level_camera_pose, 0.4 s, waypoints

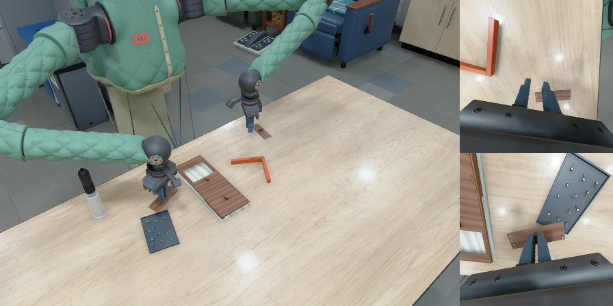R -243 861 798, -6 100 6, -52 2 -85, 7. L 60 851 1158, 0 100 -1, -17 1 98, 24. Base. Camera 1693, -2 65 76, 100 2 0
R439715450494600506448502415007 L515713539500600499483501598024 B500500500

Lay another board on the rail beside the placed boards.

R460715477491599511423500437000 L528720559500600500451500587024
